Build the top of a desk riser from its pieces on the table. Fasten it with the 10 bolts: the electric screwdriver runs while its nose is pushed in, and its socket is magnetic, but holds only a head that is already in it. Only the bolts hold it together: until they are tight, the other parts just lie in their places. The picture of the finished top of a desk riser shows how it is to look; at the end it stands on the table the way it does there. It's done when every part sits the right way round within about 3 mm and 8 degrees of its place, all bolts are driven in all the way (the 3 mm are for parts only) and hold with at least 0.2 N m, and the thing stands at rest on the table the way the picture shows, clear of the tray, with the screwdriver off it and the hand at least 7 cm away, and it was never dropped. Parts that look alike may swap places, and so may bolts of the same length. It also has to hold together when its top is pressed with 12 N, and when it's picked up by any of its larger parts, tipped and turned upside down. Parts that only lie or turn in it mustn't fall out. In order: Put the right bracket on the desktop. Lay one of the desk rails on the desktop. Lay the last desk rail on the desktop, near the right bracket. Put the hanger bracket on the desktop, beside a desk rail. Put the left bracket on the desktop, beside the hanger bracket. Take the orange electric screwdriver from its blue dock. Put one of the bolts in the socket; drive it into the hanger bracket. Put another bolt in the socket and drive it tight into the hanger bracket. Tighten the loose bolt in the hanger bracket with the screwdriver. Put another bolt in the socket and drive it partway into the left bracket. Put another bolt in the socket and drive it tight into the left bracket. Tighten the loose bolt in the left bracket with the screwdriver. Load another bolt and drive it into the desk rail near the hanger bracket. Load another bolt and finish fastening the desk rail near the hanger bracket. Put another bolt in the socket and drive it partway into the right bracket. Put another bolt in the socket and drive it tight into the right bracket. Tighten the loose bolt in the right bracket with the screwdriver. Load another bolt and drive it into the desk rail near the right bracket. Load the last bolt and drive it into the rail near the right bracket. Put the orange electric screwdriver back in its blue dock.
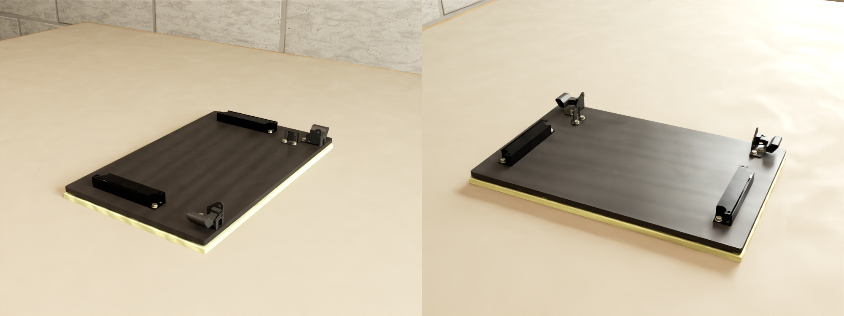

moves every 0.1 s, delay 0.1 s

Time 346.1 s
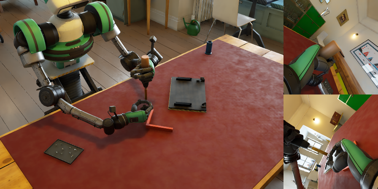C535 R510704531540480589591504460000t518539606i519552608m507543570r490541562l479540557e395702538 L495660520418499442442502582000t514455622i523455624m505454623r491465568l479465566e487707632

R500498501
hold
R500498501 Lt504480491
hold
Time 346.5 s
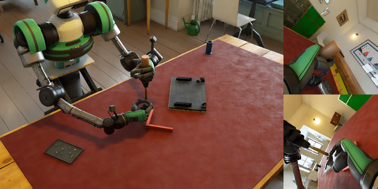C535 R510704531540480589591503460000t518539606i519552608m507543570r490541562l479540557e395702538 L495660520418499442442502582000t514455622i523455624m505454623r491465568l479465566e487707633

R499498500
hold
R500498500
R500498500
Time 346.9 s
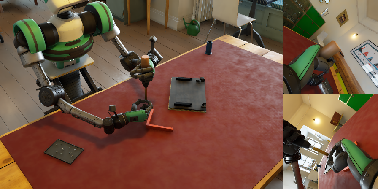C535 R510703531540480589591503460000t518539606i519552608m507543570r490541562l479540557e395702538 L495660520418499442442502582000t514456622i523455624m505454623r491465568l479465566e487707633

hold
R499498500
hold
hold
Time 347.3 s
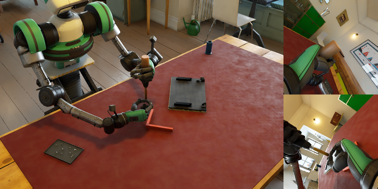C535 R510703531540480589591503460000t518539606i519552608m507543570r490541562l479540557e395702538 L495660520418499442442502582000t514456622i523455624m505454623r491465568l479465566e487707633

R500501500
R500503501
R500505501
R499506501
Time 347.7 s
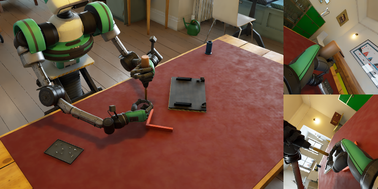C535 R510704531540480589591503460000t518539606i519552608m507543570r490541562l479540557e395702538 L495660520418499442442502582000t514456622i523455624m505454623r491466568l479465566e486707633

L499498500
R500501500
R500500500
hold
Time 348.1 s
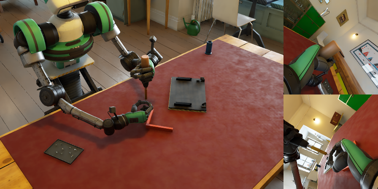C535 R510705531540480589591503460000t518540606i519551608m507543570r490541562l479540557e396702539 L494660520418499442442502582000t514456622i523455624m505454623r491466568l479465566e487707632

hold
hold
hold
hold
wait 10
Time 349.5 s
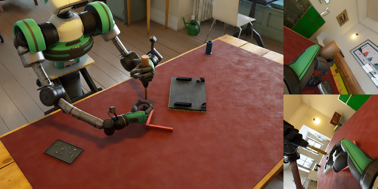C535 R510705531540480589591503460000t518540606i519551608m507543570r490541562l479540557e396702539 L494660520418499442442502582000t514456622i523455624m505454623r491466568l479465566e487707632

hold
Lt504479490
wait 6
R499500499t500501500
R496502492t500499500i500502500m499500501r500499501l500499500
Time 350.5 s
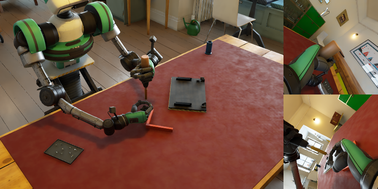C535 R510705531540480589591503460000t518540606i519551608m507543570r490541562l479540557e396702539 L494660520418499442442502582000t514456622i523455624m505454623r491466568l479465566e487707632

R491504485499500500500i500504500m499500502r500500502l500500501
R484504478496497499500t500494501i499509500m500499503l500500502
R477502476492494498500m500500502r500500503l500499503 L501499502
R473499479488492497500m500500502l500499502 L507500507500497499500
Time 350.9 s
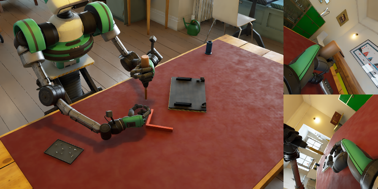C535 R505707524538483591592501462000t518537606i519557608m506543572r490541564l479540558e396700536 L494660520418499442442502582000t514456622i523455624m505454623r491466568l479465566e487707632

R471497484485491497500t500498500 L515502514500494499500
R471495486484490496500 L526505524500491500500
R470494486484489496500 L534507531500488500500
R470494486485489496500 L539508534500486500500e493507528
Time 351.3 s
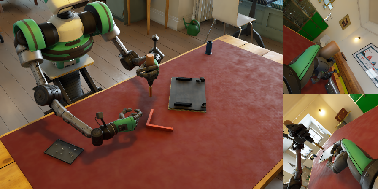C535 R493707517525502597596490475003t518534606i518560608m506543574r490541566l479539560e394695529 L503662527425499434434502575000t514456622i523455624m505454623r491466568l479465566e486708638

R470494486484489497500 L540507535500486499500
R471495486484489496500 L539508535500485499500
R471496486484490496500 L539508535500485499500
R471498487485490496500 L539508535500485500500
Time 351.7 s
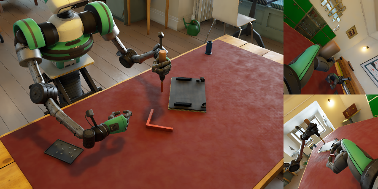C535 R480706511511523597598481493003t518534606i518560608m506543574r490541566l479539560e392688523 L520666541441499420420502559000t514456622i523455624m505454623r491465568l479465566e483711650

R470498487485489497500 L540507535500485500500
R470500487485489497500 L539507535500485500500
R470501487484489496500e489488488 L539507534500485500500
R470502488484490496500 L539507534500485500500
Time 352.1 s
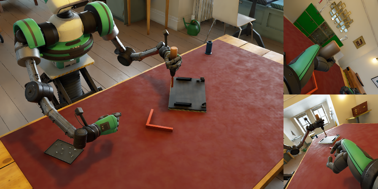C535 R467706505499543590596477512003t518533606i518560608m506543574r490541566l479539560e389684518 L537669555459498409409502541000t514456622i523455624m505454623r491465568l479465566e480712659

R470504487484490496500 L540507535500485500500
R470506488485489497500 L540507535500485500500
R470507488485489497500 L541507535500485500500
R470509488484490496500 L541507534500484500500
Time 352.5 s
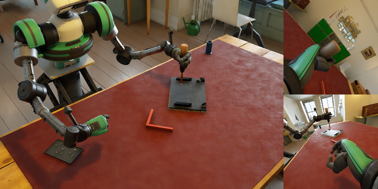C535 R454709500489563577592476532003t518533606i518560608m506543574r490541566l479539560e384681514 L555673570479497402402502521000t514456622i523455624m505454623r491465568l479465566e477713663

R469510488484490496500 L540507534500484500500
R469511488485489497500 L539507534500485500500
R469512488485489497500 L540506534501485500500
R469514488485490496500 L541506534501484500500
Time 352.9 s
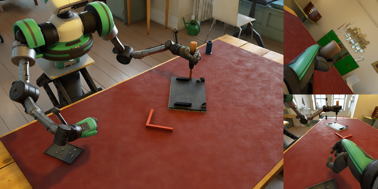C535 R441715494483579559585481550003t518534606i518560608m506543574r490541566l479539560e376680512 L573676584501496400400502499000t514456622i523455624m505454623r491465568l478465566e477713665

R469514488484490496500 L539506532500484500500
R469514488484490497500 L533508528500486500500
R469515488485490497500e473497498 L526510522500489500500
R470516488485490496500 L516516513501493500500
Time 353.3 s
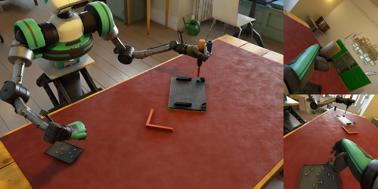C535 R428721488481591536575490565003t518534606i518560608m506543574r490541566l479539560e366681511 L589679597521496402402502479000t514456622i523455624m505454623r491465568l478465566e479712664

R471515489486490496500 L508520506
R477511492488492497500 L502519502
R484507495492495499500 L500513501500499501500
R492503497496498500500 L500507500
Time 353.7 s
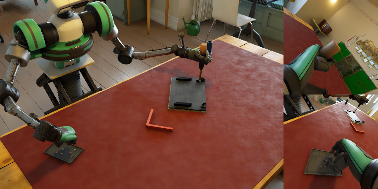C535 R418727483482597516566500575003t518533606i518560608m506543574r490541566l479539560e355680511 L592687600525496403403502475000t514456622i523455624m505454623r491465568l478465566e479712664

R497501499499499500500 L500502500501500501500
hold
L499499500
L499499500
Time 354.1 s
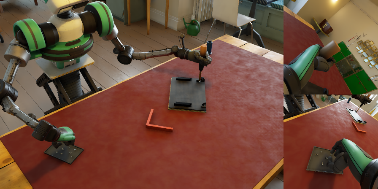C535 R417728482482597514565501576003t518534606i518560608m506543574r490541566l479539560e353680511 L592688599526496403403501474000t514456622i523455624m505454623r491466568l478465566e478712664

hold
hold
hold
hold
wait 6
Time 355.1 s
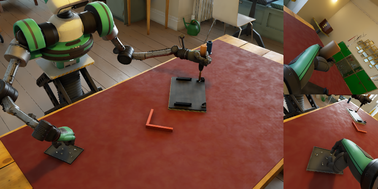C535 R417728482482597514565501576003t518534606i518560608m506543574r490541566l479539560e353680511 L592688599526496403403501474000t514456622i523455624m505454623r491466568l478465566e478712664

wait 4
L500500500
L499502501
L499504501
L500504502i493518490
L500502502
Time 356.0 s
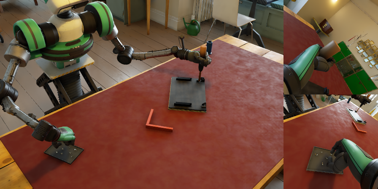C535 R417728482482597514565501576003t518534606i518560608m506543574r490541566l479539560e353680511 L592689600526496403403501474000t514456622i523455624m505454623r491466568l478465566e478712664

L500500503
L500500502
hold
L500500501
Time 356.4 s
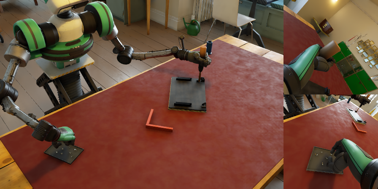C535 R417728482482597514565501576003t518534606i518560608m506543574r490541566l479539560e353680511 L592690600526496403403501474000t514456622i523455624m505454623r491466568l479465566e477712664

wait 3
L499499500
hold
L499499499
L500499499
hold
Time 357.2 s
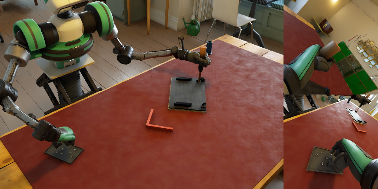C535 R417728482482597514565501576003t518534606i518560608m506543574r490541566l479539560e353680511 L592690600526496403403501474000t514456622i523455624m505454623r491466568l479465566e477713665

L501499500
hold
hold
L500500501
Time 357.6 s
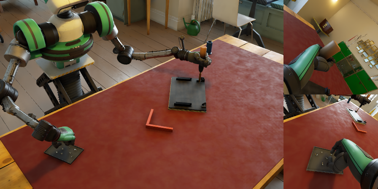C535 R417728482482597514565501576003t518533606i518560608m506543574r490541566l479539560e353680511 L592691600526496403403501474000t514456622i523455624m505454623r491466568l479465566e478712664

hold
L499499501
hold
L499500500
L499500500
hold
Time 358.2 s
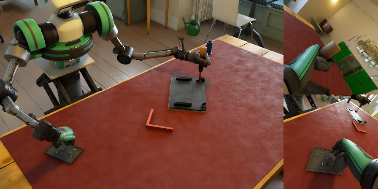C535 R417728482482597514565501576003t518534606i518560608m506543574r490541566l479539560e353680511 L592691600526496403403501474000t514456622i523455624m505454623r491466568l479465566e477712664

L499499500
hold
hold
hold
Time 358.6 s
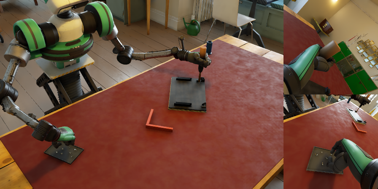C535 R417728482482597514565501576003t518534606i518560608m506543574r490541566l479539560e353680511 L592691600526496403403501474000t514456622i523455624m505454623r491466568l479465566e477713664

hold
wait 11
L499500500
hold
L499501500
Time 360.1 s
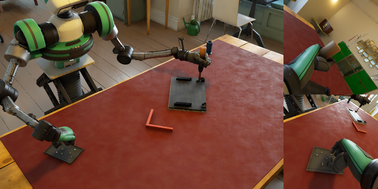C535 R417728482482597514565501576003t518534606i518560608m506543574r490541566l479539560e353680511 L592691600526496403403501474000t514456622i523455624m505454623r491466568l479465566e477713664

Lt504480491
L499500499
L500499499
hold
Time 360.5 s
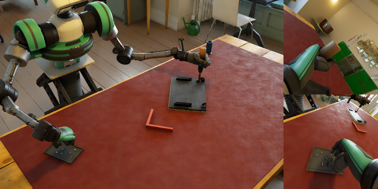C535 R417728482482597514565501576003t518534606i518560608m506543574r490541566l479539560e353680511 L592692600526496403403501474000t514456622i523455624m505454623r491466568l479465566e477713664

L501499500
L501499500
L501499501
hold
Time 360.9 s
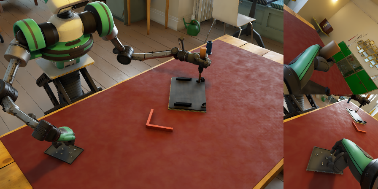C535 R417728482482597514565501576003t518534606i518560608m506543574r490541566l479539560e353680511 L592692600526496403403501474000t514456622i523455624m505454623r491466568l479465566e477713664

L500500502
L499500501
L498500501
L498500500
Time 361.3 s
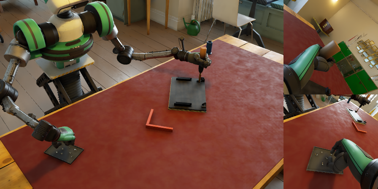C535 R417728482482597514565501576003t518534606i518560608m506543574r490541566l479539560e353680511 L592692600526496403403501474000t514456622i523455624m505454623r491466568l479465566e477713664

hold
L500500499
hold
L500501499
L500503499
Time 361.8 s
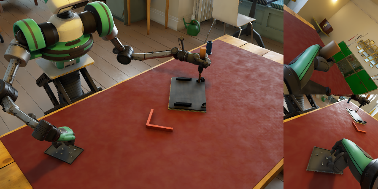C535 R417728482482597514565501576003t518534606i518560608m506543574r490541566l479539560e353680511 L592692600526497403403502474000t514456622i523455624m505454623r491466568l479465566e477713664

L500504499
L500505499r499497494
hold
hold
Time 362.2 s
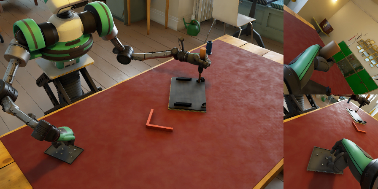C535 R416728482482597514565501576003t518534606i518560608m506543574r490541566l479539560e353680511 L592693600526497403403502474000t514456622i523455624m505454623r491466567l479465566e477713664

L500503500
hold
hold
hold
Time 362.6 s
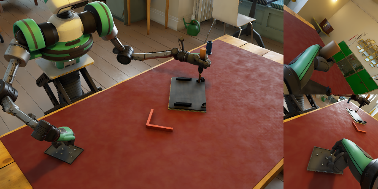C535 R416728482482597514565501576003t518534606i518560608m506543574r490541566l479539560e353680511 L592693599526498403403502474000t514456622i523455624m505454623r491466567l479465566e477713664

L500503500
hold
hold
L500503500
